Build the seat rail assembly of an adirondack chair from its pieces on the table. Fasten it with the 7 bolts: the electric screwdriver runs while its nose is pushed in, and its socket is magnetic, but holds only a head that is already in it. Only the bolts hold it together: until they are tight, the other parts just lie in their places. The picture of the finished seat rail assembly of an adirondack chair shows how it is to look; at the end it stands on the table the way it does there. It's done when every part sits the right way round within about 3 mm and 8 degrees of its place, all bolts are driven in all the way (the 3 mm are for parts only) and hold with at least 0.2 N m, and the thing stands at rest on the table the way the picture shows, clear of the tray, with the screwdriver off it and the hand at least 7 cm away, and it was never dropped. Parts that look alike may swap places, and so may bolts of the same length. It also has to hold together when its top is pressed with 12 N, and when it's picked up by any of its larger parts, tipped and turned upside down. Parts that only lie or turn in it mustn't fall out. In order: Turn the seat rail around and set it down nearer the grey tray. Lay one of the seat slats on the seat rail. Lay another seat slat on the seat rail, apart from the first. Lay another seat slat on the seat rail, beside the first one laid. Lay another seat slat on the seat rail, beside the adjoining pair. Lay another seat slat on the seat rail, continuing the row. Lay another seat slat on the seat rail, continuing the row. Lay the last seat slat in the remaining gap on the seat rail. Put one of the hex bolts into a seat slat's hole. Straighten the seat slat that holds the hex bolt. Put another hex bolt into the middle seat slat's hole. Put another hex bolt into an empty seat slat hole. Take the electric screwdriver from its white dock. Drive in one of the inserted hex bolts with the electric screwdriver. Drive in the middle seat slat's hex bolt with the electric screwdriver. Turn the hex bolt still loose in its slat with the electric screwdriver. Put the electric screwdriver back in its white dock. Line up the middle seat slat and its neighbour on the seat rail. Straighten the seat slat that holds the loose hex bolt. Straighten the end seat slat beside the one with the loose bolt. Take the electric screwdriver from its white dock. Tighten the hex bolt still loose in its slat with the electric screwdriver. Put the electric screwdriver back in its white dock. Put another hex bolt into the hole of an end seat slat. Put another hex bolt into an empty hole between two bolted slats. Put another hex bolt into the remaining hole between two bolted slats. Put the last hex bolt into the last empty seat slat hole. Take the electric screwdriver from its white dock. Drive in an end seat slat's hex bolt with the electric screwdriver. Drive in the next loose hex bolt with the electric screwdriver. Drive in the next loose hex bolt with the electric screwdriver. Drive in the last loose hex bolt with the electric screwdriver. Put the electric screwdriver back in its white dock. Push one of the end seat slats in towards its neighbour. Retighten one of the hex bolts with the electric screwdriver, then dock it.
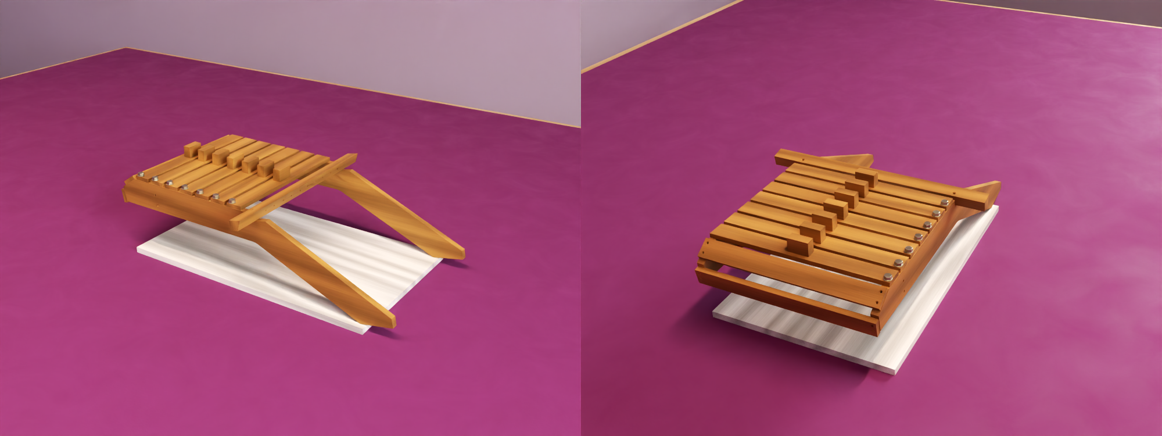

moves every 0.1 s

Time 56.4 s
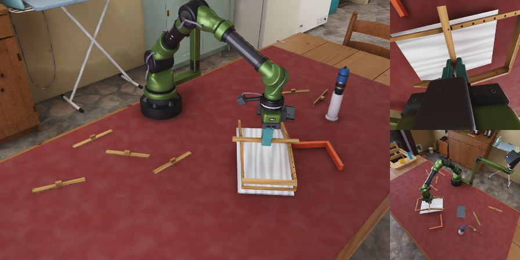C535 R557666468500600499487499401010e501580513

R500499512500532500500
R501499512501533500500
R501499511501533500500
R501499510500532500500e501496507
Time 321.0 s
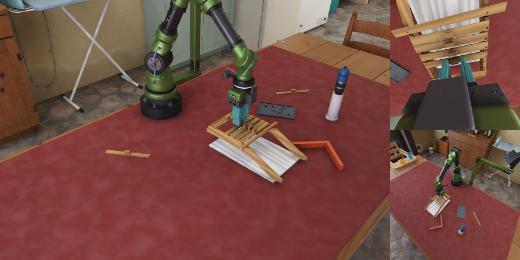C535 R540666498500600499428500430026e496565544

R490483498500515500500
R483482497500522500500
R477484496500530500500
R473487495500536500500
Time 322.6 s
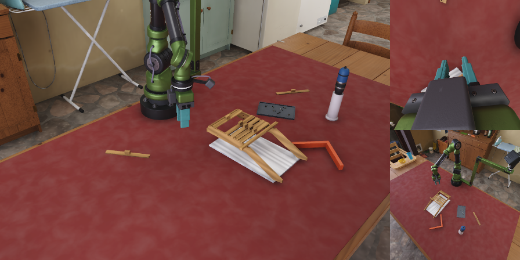C535 R491664490501600499478501598032e472559549

R470510496500539501500
R469511495500540500500
R468512494500540500500
R468513493500539500500
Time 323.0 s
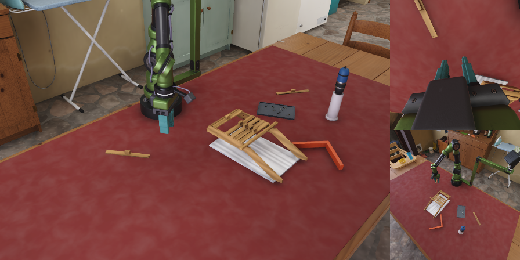C535 R477669488500600499536500593032e473559546

R469513493500539500500e519504485
R469512494500539501500
R469512494500539501500
R468512493500539500500
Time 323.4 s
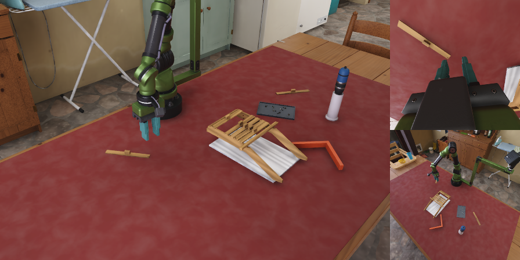C535 R464674485500600500582500558032e481562539

R468511493500539500500
R468511494500539501500
R471510495499536501500
R475507496499531500500
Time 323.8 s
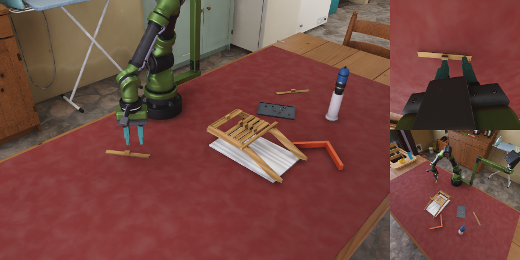C535 R451679483499600500600501506032e487567527

R480504497500524500500
R486501497500516500500
R493500498500509501500
R497500499
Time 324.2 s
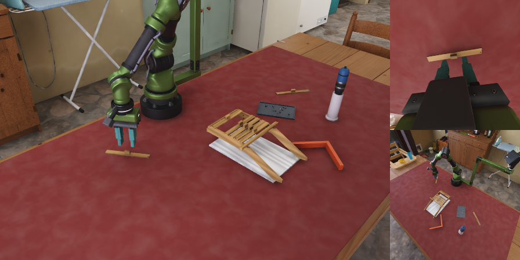C535 R446679482499600500599501484032e488569522

R499500500500501500500
hold
hold
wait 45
R500503499
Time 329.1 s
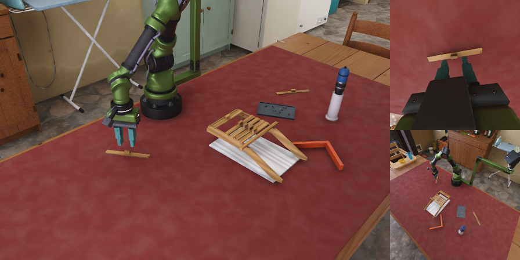C535 R445679482499600500599500484032e488569522

R499509499
R498515499
R499519499
R499519499
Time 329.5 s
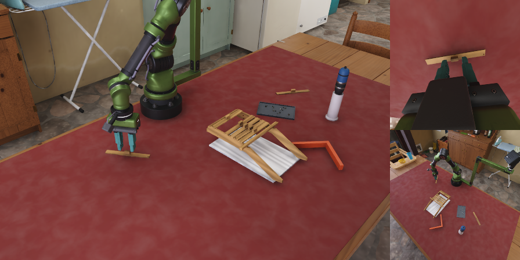C535 R445685481499600500599500484032e487572516

R499515500
R500509500
R500504501
hold
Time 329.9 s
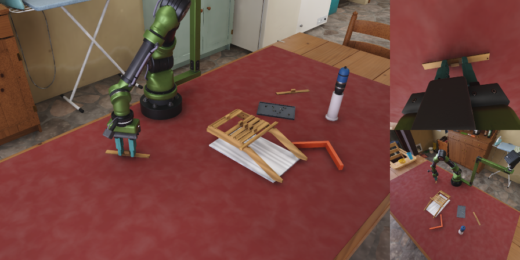C535 R445689481499600500599500484032e487574513

hold
R500500500500500500482
hold
hold
hold
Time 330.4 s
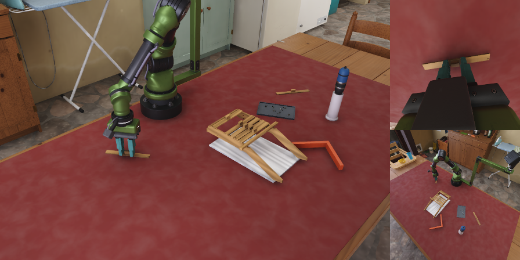C535 R445689482499600500599500484020e487574513

hold
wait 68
R500499500
R500497499
R500494499
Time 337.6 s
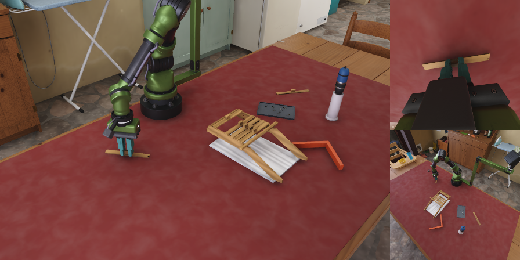C535 R445689481499600500599500484017e487574513

R503490497500496500500
R507487495500491500500
R513485491500483500500
R519484488500474500500
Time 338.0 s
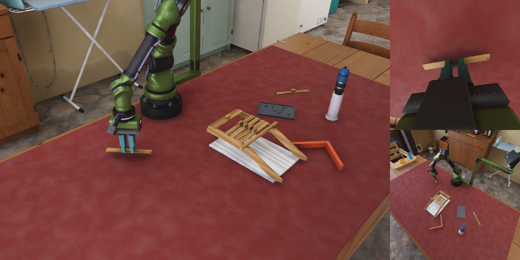C535 R447684479499600500600501497017e488571518

R525484486500467500500
R529484485500463500500
R531485486500461500500
R533485487500461500500
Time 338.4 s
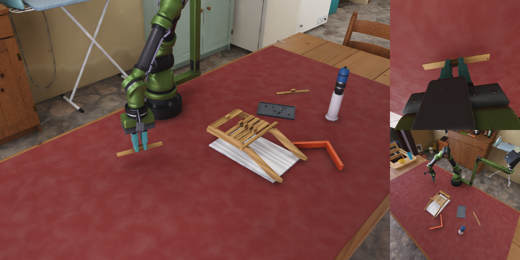C535 R459677473499600499588501548017e488568525

R534485490500461500500
R535485493500461500500
R534484495500461499500
R534484497501461499500
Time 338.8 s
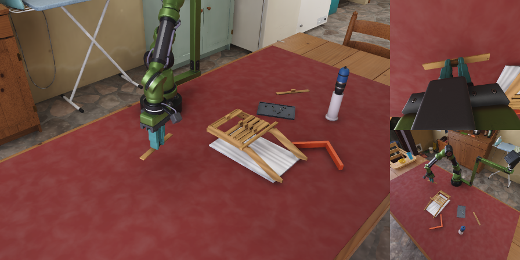C535 R472671470499600499553501585017e486565530

R534485500500461500500
R534487503500461500500
R534487505500461500500
R534487506500461500500
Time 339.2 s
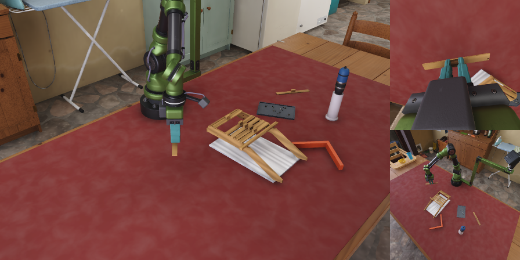C535 R489664470499600499490501599017e485563535

R534487507500461500500
R535487509501461500500
R535487511501461500500
R535488512500461499500
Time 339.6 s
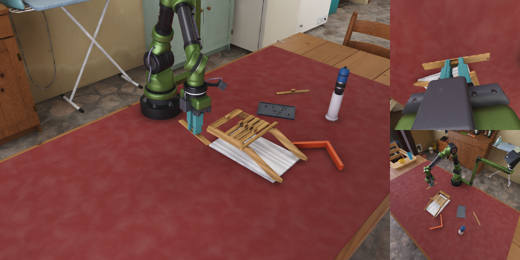C535 R504658474499600499437500577017e484562539

R534491514500461499500
R533493515500460500500
R532495517500460500500
R531497520500461500500
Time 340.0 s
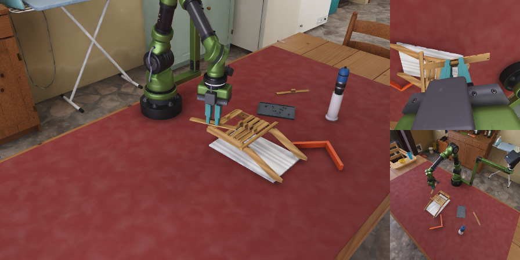C535 R518655480500600499404500529017e484562541

R530501522500461500500
R529505523501461500500
R525508526501461500500
R521510528500461500500
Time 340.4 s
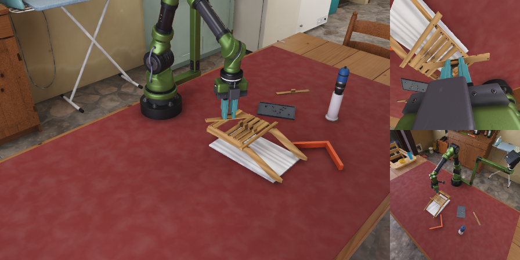C535 R530657490500600499404500471017e486562542

R517512526500465500500
R515511521500470499500
R510509516501478499500
R506506511500486500500
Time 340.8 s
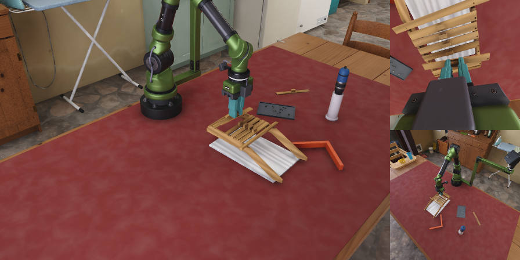C535 R536661500501600499426500433017e487562543

R503504506500493500500
hold
hold
R500499499500500500500
hold
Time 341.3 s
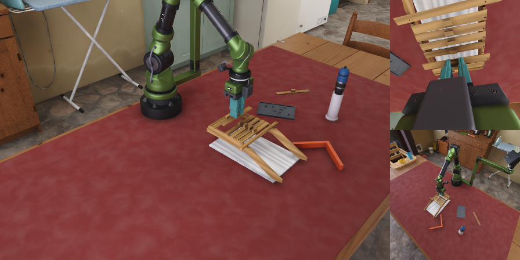C535 R537662501500600499431500428017e487562543

R500500500
hold
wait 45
R500502500
R500505500
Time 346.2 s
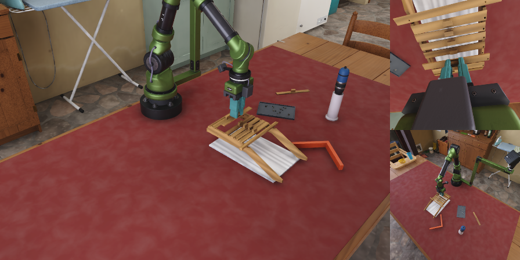C535 R537663501500600499431500428017e487562543

R499509500
R499512500
R499513501
R500512501
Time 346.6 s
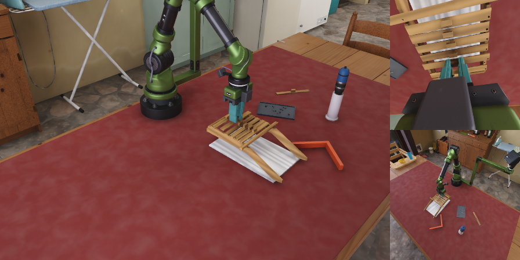C535 R537668501500600499431500428017e489563542

R501509500
R501505500
R500503500
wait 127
R500501500500500500509
hold
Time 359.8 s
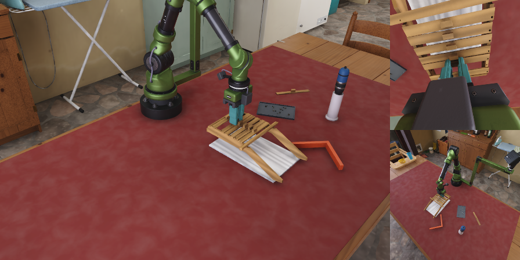C535 R537669501501600499431500428017e491563541

hold
hold
hold
R500498501
